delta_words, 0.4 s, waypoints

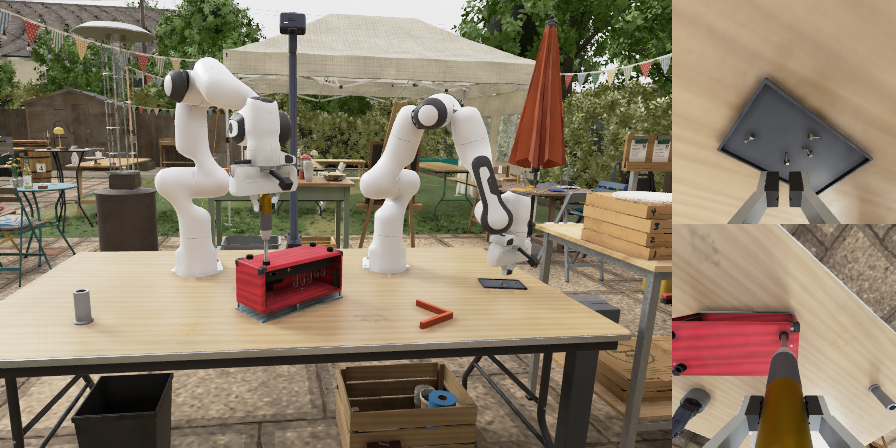R -188 200 1244, 2 100 -1, -72 1 -70, 34. L 619 472 1580, -3 100 5, -83 0 -55, 8. Camera 1281, 0 19 98, 100 -2 0

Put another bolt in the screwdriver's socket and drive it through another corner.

R left 1 down 6 tipaway 0 close 10 L left 3 down 9 away 4 ccw 2 open 10
